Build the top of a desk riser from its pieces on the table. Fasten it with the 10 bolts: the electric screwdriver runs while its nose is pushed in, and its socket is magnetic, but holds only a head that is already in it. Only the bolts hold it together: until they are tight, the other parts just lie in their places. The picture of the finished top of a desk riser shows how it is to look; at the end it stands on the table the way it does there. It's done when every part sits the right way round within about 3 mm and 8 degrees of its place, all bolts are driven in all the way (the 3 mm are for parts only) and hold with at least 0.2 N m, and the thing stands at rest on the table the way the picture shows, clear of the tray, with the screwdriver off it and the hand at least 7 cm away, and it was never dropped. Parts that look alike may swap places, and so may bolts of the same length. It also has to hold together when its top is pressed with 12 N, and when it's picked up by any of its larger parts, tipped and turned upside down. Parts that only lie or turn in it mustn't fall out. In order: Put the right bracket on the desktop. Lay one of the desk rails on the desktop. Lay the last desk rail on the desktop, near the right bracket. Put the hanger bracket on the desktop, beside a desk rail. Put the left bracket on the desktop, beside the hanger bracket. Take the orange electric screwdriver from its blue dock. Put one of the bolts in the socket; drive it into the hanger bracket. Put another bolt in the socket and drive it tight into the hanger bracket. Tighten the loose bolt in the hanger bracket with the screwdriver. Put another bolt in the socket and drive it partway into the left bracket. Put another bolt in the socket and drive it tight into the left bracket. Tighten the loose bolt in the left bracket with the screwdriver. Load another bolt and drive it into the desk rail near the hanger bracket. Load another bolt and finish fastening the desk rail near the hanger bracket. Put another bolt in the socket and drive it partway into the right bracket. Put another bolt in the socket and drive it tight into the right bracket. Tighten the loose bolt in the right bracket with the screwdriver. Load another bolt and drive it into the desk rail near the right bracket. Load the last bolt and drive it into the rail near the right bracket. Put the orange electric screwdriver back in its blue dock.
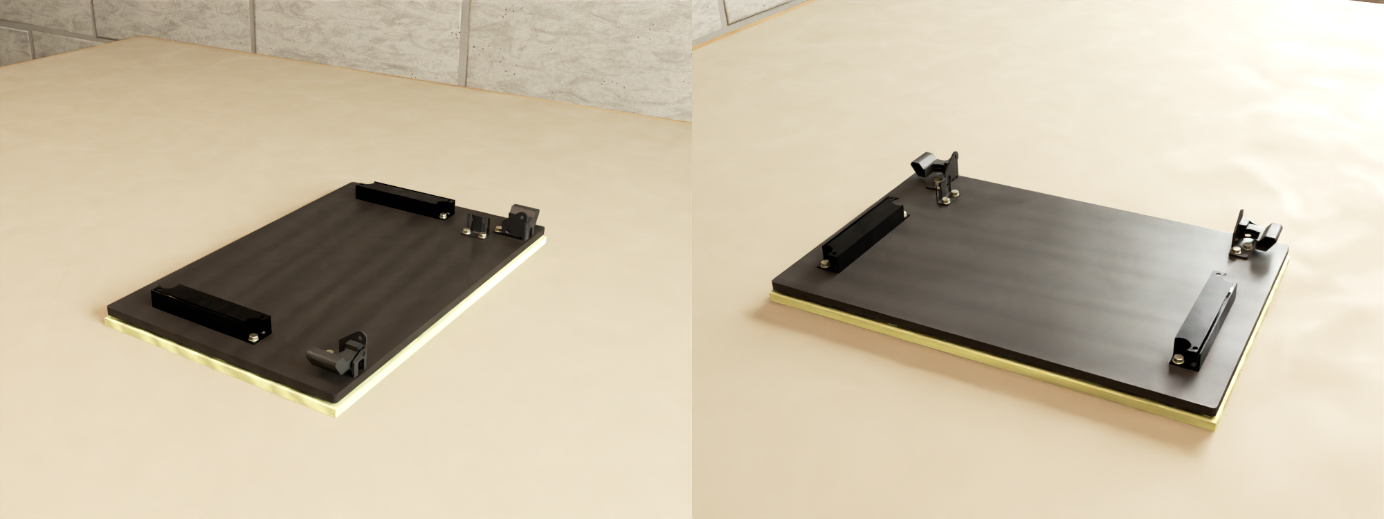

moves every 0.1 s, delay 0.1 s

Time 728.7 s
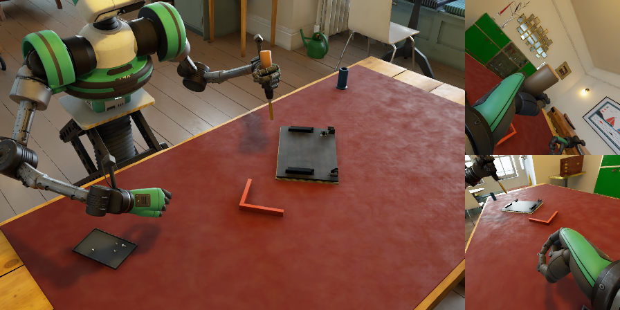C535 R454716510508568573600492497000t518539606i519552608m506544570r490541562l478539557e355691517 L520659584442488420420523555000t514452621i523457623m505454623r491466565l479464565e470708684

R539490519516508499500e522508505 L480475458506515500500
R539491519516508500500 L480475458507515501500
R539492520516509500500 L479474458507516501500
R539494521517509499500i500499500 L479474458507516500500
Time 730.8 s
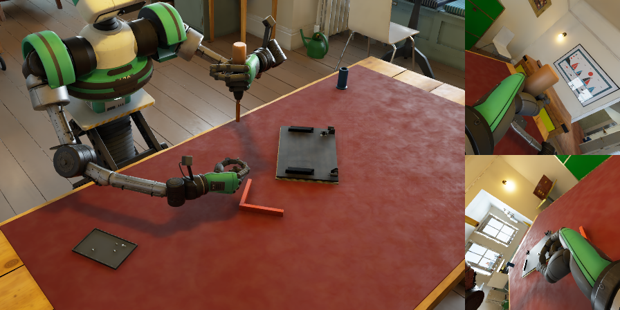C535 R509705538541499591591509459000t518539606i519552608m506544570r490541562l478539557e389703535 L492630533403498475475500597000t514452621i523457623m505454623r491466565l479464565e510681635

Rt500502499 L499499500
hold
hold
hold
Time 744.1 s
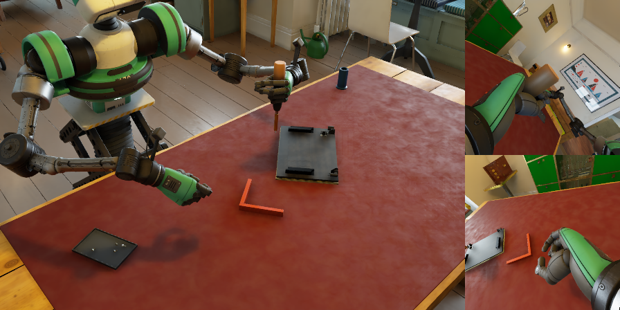C535 R482700503543561567574518435004t517533606i518561608m506543574r490540566l479539560e362681511 L525660570408497461461505592000t514452621i523457623m505454623r491466565l479464565e503691668

R479494477486504512500 L538515537501487500500
R479494477486505512500 L539516537501487499500
R479494477486505512500 L538518536501487499500
R479495477486505512500 L537520536502487500500
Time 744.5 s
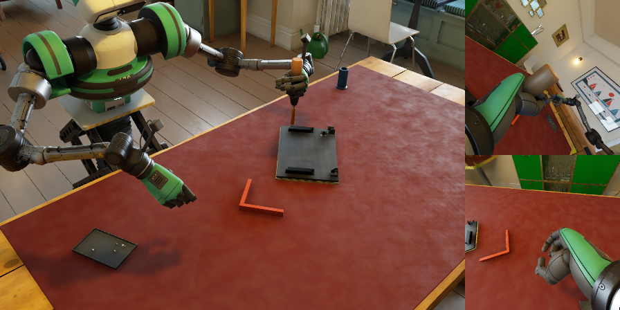C535 R473698492535579550566516427004t517533606i518561608m506543574r490540566l479539560e358673507 L541666585417497444444504583000t514452621i523457623m505454623r491466565l479464565e499690678

R479494477486504512500 L536522535502487500500e495498511
R479495477486504512500 L536522534501488499500
R480495477486505512500 L533522532501488499500
R480495477486505512500 L530522529501489500500
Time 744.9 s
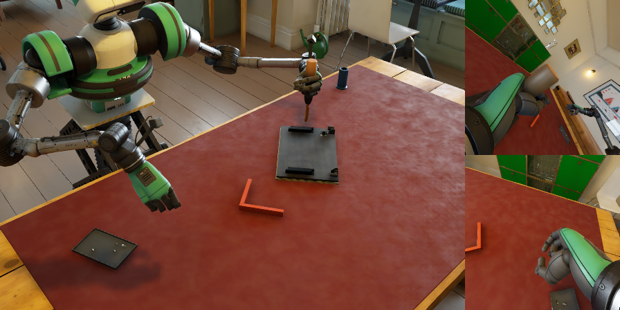C535 R464696481523592530559511420004t517533606i518561608m506543574r490540566l479539560e357668506 L557675600429498429429502571000t514452621i523457623m505454623r491466565l479464565e497689682

R479495477486505512500 L522524522502492500500
R479496477487505512500e499489498 L511525512
R482498480488504511500 L503523504
R486498483490503509500 L500518500
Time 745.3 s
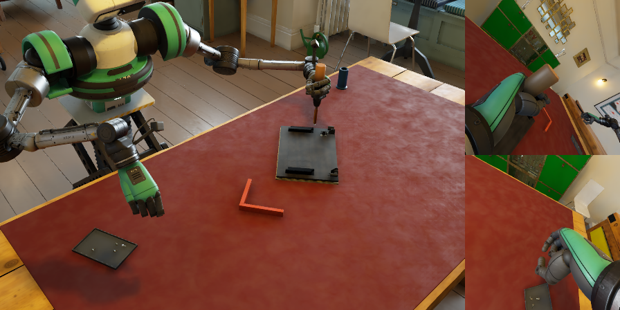C535 R455695471508599510551505414004t517533606i518561608m506543574r490540566l479539560e356664505 L567685609438499422422501562000t514452621i523457623m505454623r491466565l479464565e497690682

R490499490494502506500 L500511500
hold
hold
R500499500
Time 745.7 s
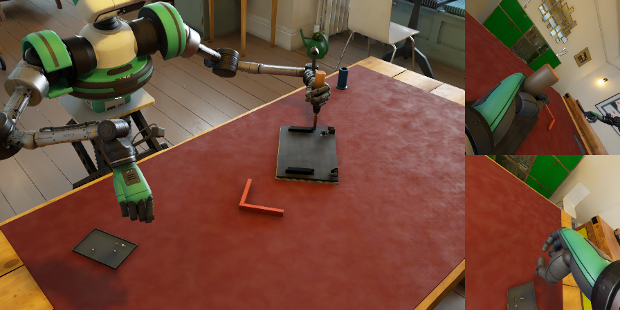C535 R451695466500600500548501412004t517533606i518561608m506543574r490540566l479539560e356662505 L567690609438499422422501562000t514452621i523457623m505454623r491466565l479464565e496691680

L499499500501499500500
L499499500
hold
hold
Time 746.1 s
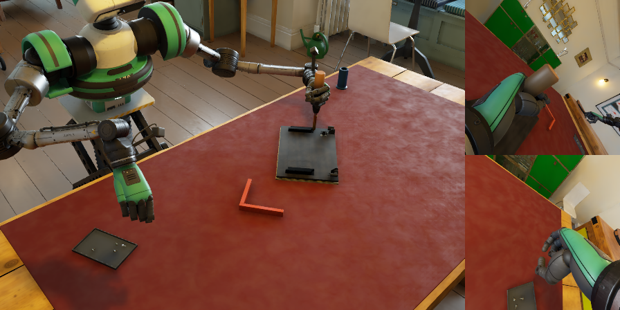C535 R451695466499600500548501412004t517533606i518561608m506543574r490540566l479539560e356662505 L567690609438499421421500562000t514452621i523457623m505454623r491466565l479464565e496692680

hold
hold
hold
hold
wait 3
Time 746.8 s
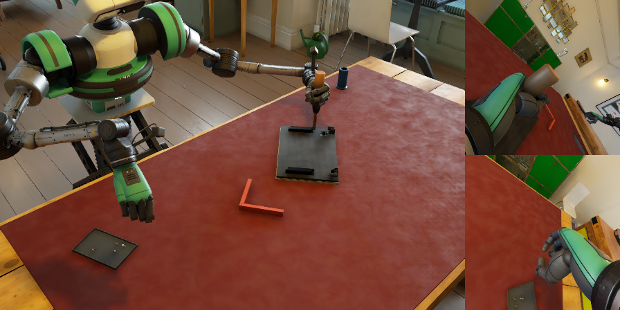C535 R451695466499600500548501412004t517533606i518561608m506543574r490540566l479539560e356662505 L567690609438499421421500562000t514452621i523457623m505454623r491466565l479464565e496692680

hold
hold
hold
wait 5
L500501501
